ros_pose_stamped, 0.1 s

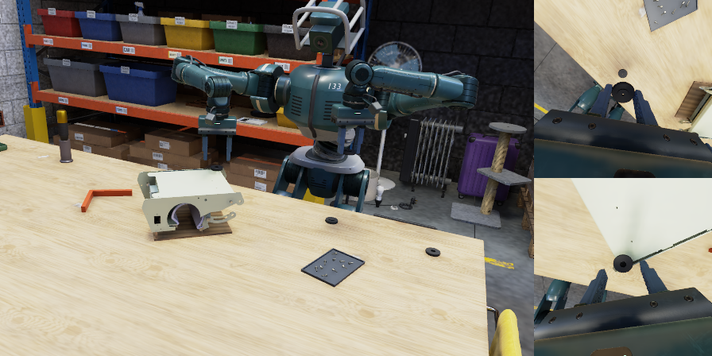R 466 -188 167, 0 0 -100, 49 -87 0, 58. L 409 199 243, -1 0 -100, 61 -79 0, 38. Base. Camera 1584 458 579, -86 -37 -35, -41 91 6
right_pose: {position: {x: 0.4662, y: -0.1876, z: 0.1670}, orientation: {x: -0.967, y: -0.255, z: 0.000, w: 0.001}}
right_gripper: {position: 0.0579}
left_pose: {position: {x: 0.4085, y: 0.1991, z: 0.2428}, orientation: {x: 0.946, y: 0.324, z: -0.003, w: 0.000}}
left_gripper: {position: 0.0379}
base: {forward: 0.0000, left: 0.0000, turn_left: 0.000}

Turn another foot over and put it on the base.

right_pose: {position: {x: 0.4618, y: -0.1829, z: 0.1699}, orientation: {x: -0.965, y: -0.259, z: -0.015, w: 0.045}}
left_pose: {position: {x: 0.4078, y: 0.1830, z: 0.2418}, orientation: {x: 0.944, y: 0.328, z: -0.018, w: 0.041}}
left_gripper: {position: 0.0279}
base: {forward: 0.0000, left: 0.0002, turn_left: 0.000}
